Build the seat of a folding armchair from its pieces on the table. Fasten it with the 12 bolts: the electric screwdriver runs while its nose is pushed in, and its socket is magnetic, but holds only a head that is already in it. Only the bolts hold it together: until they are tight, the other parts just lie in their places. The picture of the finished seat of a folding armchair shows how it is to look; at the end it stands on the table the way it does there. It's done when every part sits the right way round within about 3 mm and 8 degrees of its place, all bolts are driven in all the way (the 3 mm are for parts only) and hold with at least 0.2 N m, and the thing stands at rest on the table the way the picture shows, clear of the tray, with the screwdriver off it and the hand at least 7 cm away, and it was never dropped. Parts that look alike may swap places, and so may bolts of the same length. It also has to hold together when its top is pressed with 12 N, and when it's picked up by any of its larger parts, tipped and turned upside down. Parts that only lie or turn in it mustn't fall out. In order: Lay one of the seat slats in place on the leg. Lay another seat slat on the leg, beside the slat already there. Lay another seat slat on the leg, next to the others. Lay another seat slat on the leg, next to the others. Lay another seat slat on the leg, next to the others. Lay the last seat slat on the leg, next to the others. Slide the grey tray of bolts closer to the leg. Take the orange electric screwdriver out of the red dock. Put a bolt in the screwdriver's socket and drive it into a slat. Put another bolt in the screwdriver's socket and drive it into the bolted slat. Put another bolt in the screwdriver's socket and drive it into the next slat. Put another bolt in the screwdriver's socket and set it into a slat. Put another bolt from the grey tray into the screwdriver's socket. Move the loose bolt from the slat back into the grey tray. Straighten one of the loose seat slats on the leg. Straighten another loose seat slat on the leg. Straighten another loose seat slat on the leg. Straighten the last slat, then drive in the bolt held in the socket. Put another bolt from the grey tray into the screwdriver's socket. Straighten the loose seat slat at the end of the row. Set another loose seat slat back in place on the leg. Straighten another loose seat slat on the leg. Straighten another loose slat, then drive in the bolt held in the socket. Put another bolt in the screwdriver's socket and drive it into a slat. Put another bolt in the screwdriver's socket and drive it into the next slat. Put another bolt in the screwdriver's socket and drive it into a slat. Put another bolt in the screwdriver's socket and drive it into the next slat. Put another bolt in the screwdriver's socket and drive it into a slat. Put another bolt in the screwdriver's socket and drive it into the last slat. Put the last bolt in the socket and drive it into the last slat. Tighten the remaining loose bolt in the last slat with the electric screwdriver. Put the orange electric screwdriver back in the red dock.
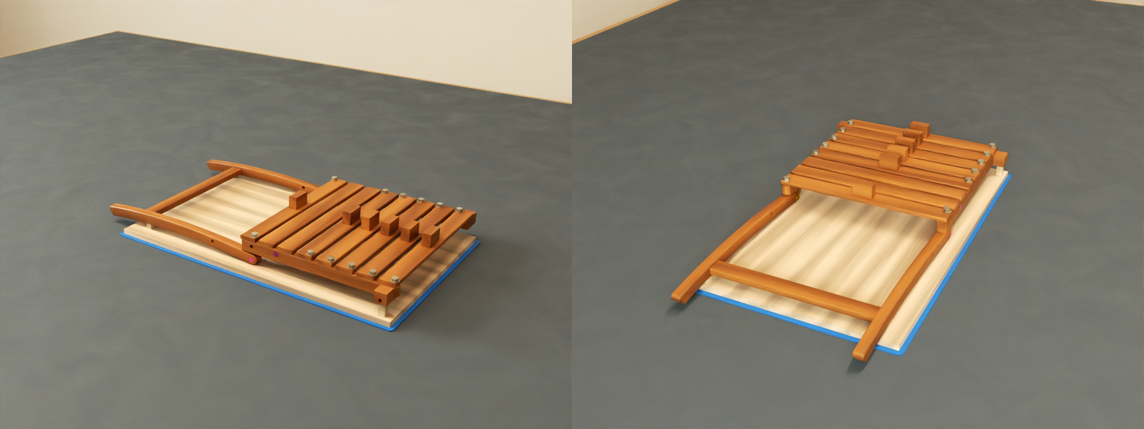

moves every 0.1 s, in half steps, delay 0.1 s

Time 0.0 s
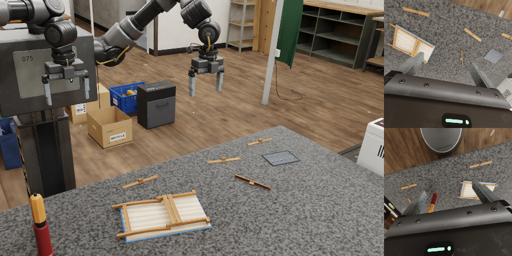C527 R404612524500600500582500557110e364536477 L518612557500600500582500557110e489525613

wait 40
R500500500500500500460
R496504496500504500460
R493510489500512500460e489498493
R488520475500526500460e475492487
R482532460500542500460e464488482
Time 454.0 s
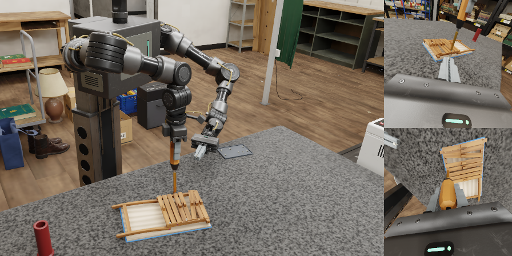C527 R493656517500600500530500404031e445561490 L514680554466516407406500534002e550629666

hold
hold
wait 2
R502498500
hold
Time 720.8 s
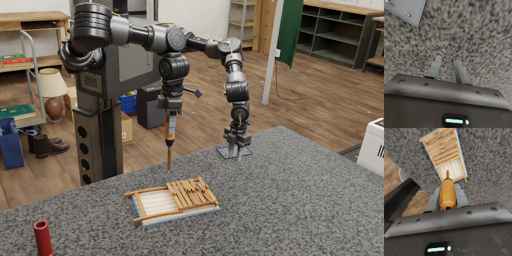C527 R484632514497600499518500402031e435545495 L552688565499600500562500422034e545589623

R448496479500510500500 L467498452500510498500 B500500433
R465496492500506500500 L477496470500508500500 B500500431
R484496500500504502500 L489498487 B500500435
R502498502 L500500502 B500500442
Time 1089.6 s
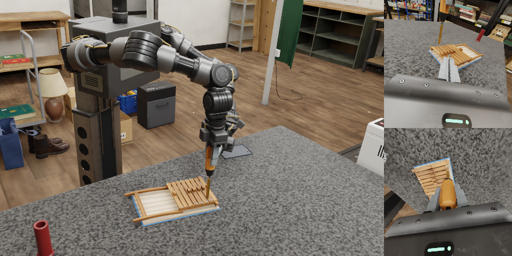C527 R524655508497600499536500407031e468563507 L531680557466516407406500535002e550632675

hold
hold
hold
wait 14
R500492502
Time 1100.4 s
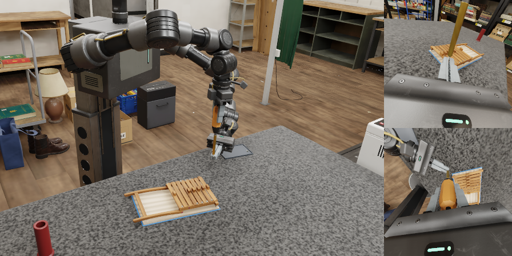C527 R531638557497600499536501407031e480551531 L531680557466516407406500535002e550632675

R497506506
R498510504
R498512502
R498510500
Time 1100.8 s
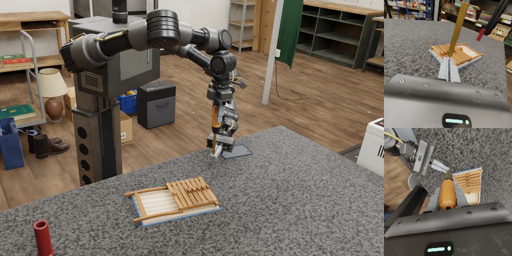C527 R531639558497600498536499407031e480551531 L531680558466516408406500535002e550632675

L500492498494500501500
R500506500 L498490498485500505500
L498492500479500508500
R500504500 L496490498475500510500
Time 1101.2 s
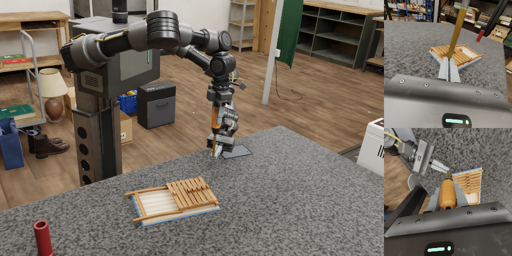C527 R531640558497600498536499407031e480552531 L530680557465511407406500535002e548636675

L498490498479500508500
hold
R500502500
R500498500
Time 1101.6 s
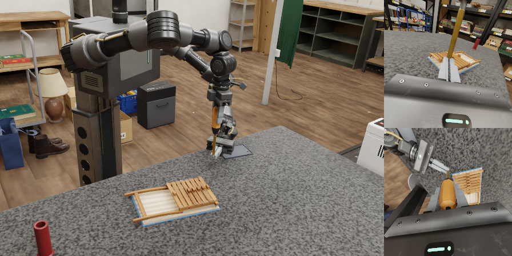C527 R531639558497600499536500407031e480552531 L530679557465500406406500535003e545640675

R500498502
hold
hold
hold
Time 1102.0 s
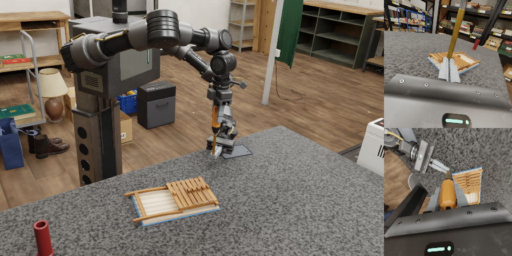C527 R531639558497600498536500407032e480551531 L530679557465500406406500535002e545640675

hold
hold
hold
hold
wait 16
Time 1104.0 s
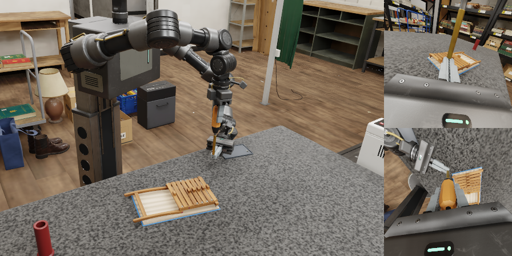C527 R531639558497600498536500407032e480551531 L530679557465500406406500535002e545640675

hold
hold
L498498500500500500515
L498498500500500500510
R500502500
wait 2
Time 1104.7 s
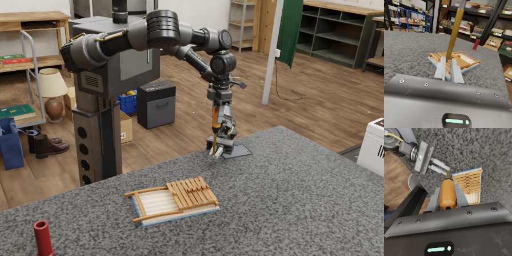C527 R531639558498600498536499407032e480551531 L530679557465500406406500535012e545640675

hold
R498500500
R498492500 L503498510
R496482500 L508502523500500500497
R492480495 L516508540504500498500
R487486489 L523514553513498495500
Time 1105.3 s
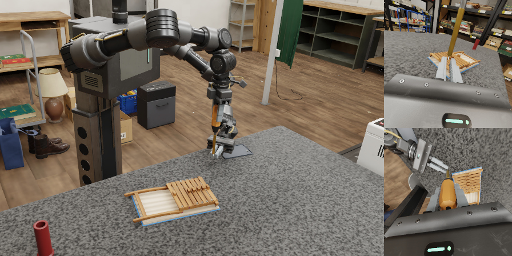C527 R530637557497600499536500407032e479550531 L532679561465501406406500535007e546639678

R476510477 L533512554529492489500
R465534464 L537510550548488485500e550406543
R454550453 L541506550560486482500
R449552445 L547506555564486480500
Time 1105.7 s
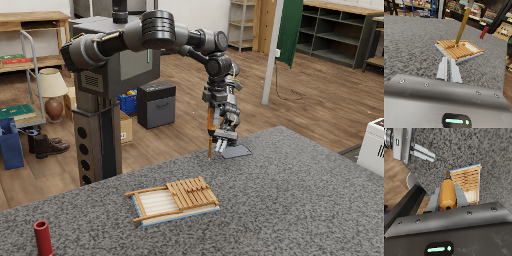C527 R524642551498600498536499407032e476553522 L539681571473530408404499528007e554623687

R453550449 L550506559566484483500
R462546458e478522458 L554506564568482485500
R473538471 L557508570568478487500
R482526482 L561514576565476490500
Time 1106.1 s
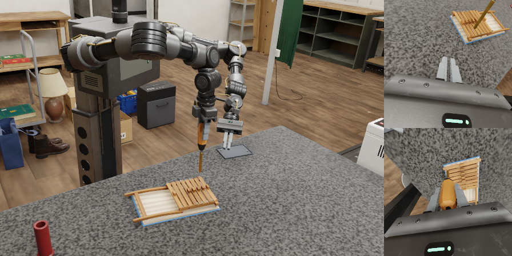C527 R517652542497600498536499407032e471558513 L549683584489570429401499515007e560602688

R489514491 L562518583565470494500
L564520587562466498500e505430446
R498498500 L566524587560462500500
L566528583558460504500
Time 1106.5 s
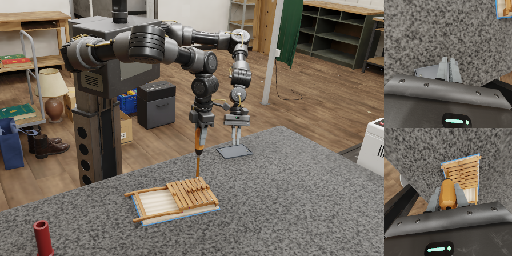C527 R515654541497600499536500407032e471559511 L562687601502593463400499493007e562589680

L561530576554460507500
L551528569547464511500
L537526554535472510500
L524526539523480506500
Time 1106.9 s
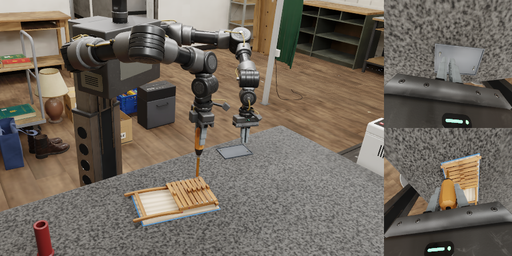C527 R515654541497600499536500407032e470559511 L572692615501600494405499469007e561588669

L512530521514488503500
L505530509
L500520502
hold
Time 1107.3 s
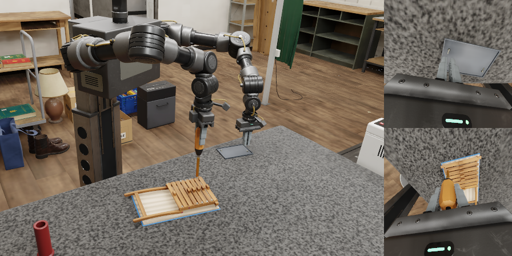C527 R515654541497600499536500407032e470559511 L574697618500600500407500464007e560591666

hold
hold
L500500500
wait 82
R498498502 L500502500
R495500508 L502510496
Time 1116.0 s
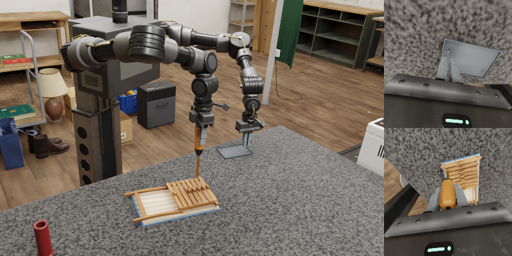C527 R515654541497600499536500407032e470559511 L574698618500600500407500464007e560592666

R491502511 L505518494
R489504513 L505520494
R491504511 L503518494
R493504505 L500514496
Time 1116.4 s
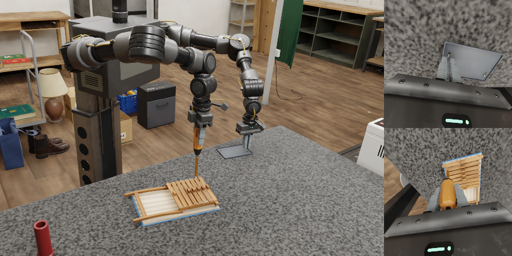C527 R513655543497600498536500407032e471559511 L575701617500600500407500464007e560595664

R496502502 L500508498
L498504502
R500500500 L496504502
L496506502
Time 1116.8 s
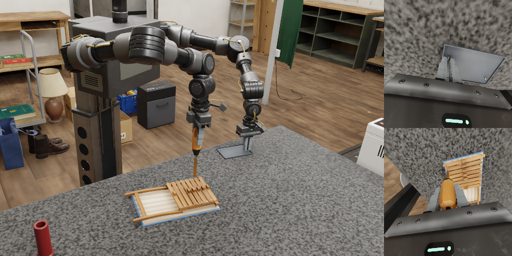C527 R513656543497600499536500407032e471560511 L575702616500600500407500464007e560595663

R502498502 L496508502
R500498504
hold
R498498500
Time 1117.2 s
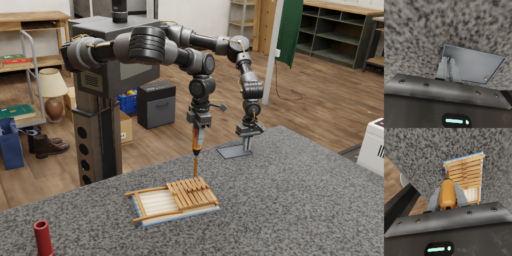C527 R513656544497600498536500407032e471560511 L575703616501600500407501464007e560596663

R498498498
R498498496
hold
R502498498
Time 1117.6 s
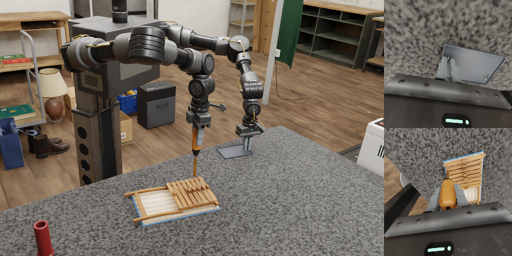C527 R513656543497600499536500407032e471560511 L575703616501600500407501464007e560596663

R504498502
R504498504
R499498506
R498500504
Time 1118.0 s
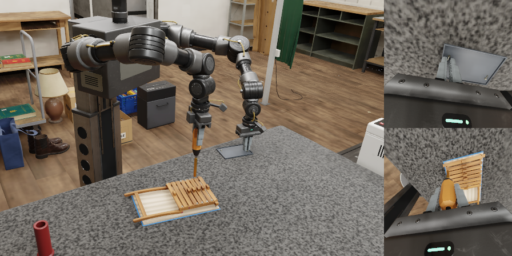C527 R513656544497600498536500407032e471560511 L575703616501600500407501464007e560596663

hold
hold
R500500498
R502500496
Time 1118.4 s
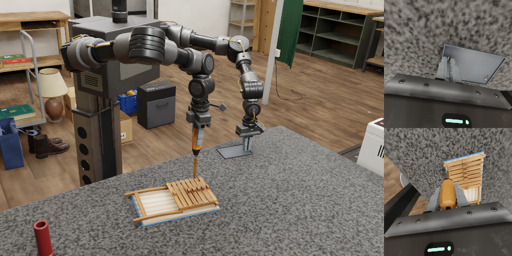C527 R513656544498600498536499407032e471560511 L575703616501600500407501464007e560596663

R503500494
R504500498
R504500502
R502500504
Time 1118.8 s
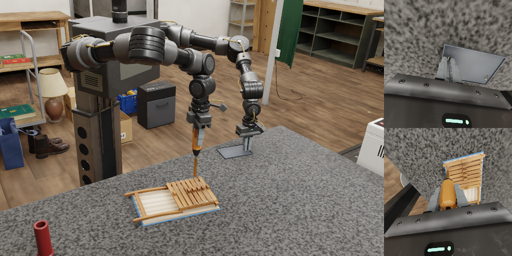C527 R513656543497600499536500407032e471560511 L575703616501600500407501464008e560596663

R498500504
R496502504
hold
R500502498
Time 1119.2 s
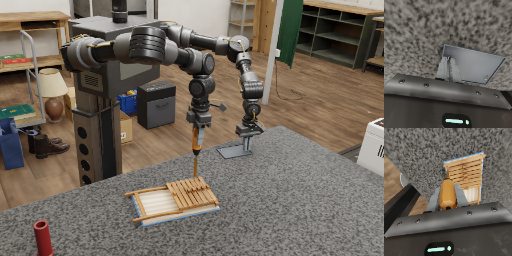C527 R513656544498600498536499407032e471560511 L575703616501600500407501464007e560596663

hold
hold
hold
hold
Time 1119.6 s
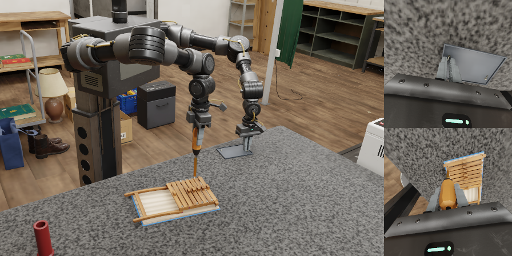C527 R513656544497600499536500407032e471560511 L575703616501600499407501464007e560596663

hold
hold
hold
hold
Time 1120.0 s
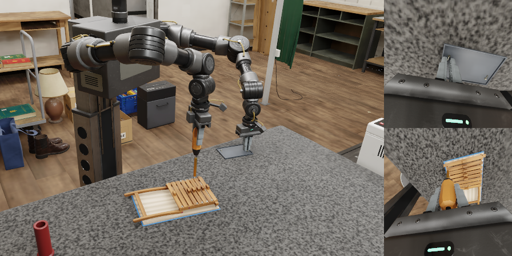C527 R513656544497600499536500407032e471560511 L575703616501600499407501464007e560596663

hold
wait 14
L496504502
R500498500 L496492502
L496480502
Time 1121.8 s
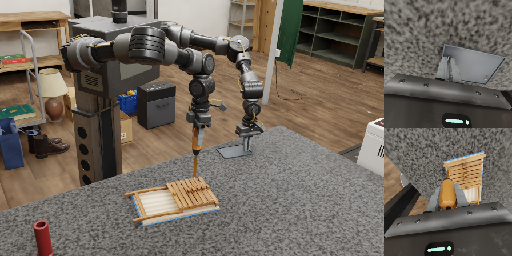C527 R513656544497600499536500407032e471560511 L575702616501600500407501464007e560596663

R496498498 L500470500
R492500495 L500472500
R495500493 L500484500
R498498496
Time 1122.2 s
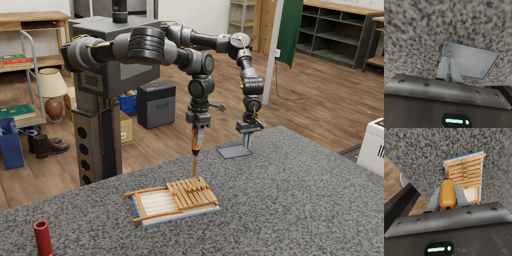C527 R512656543498600499536500407032e470560510 L575697617500600500407500464007e560592665

R504498500
L500500500
R502498504
R498498504 L498498500
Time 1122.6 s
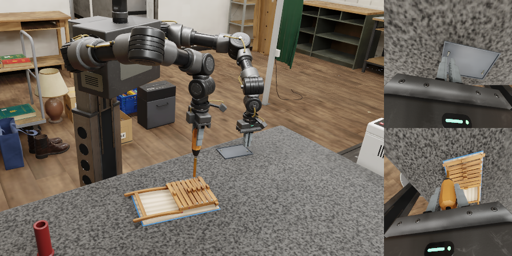C527 R513656543497600499536500407032e470560511 L575697617500600500407500464007e560592665

R496498502
R496498500
R498498498
R500498498
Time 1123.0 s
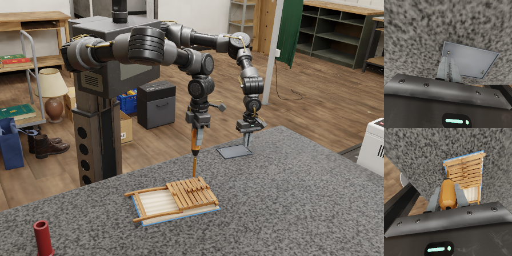C527 R512656543497600499536500407032e470560510 L575697616500600500407500464007e560592665

hold
R502498500
R502498502
R500498504
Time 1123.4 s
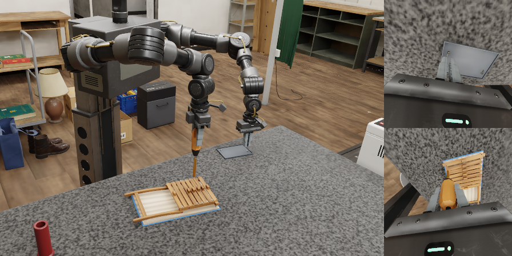C527 R512656543497600499536500407032e470560510 L575697616500600500407500464007e560592665

R498498504
R496500502
hold
R498500496
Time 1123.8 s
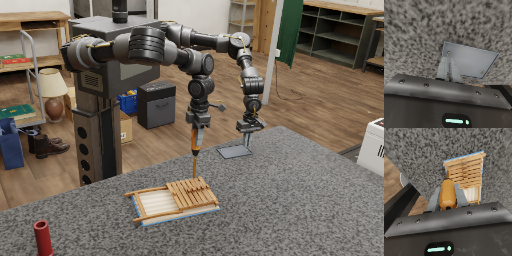C527 R512656543497600498536499407032e470560510 L575697616500600500407500464007e560592665

hold
R498498496
R500498500
R502498502
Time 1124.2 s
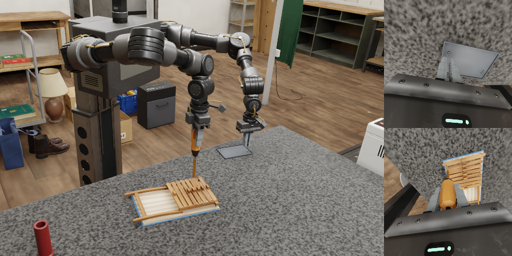C527 R512656543497600499536500407032e470561510 L575697616500600500407500464007e560592665

R501498506
hold
R498498504
R496498500
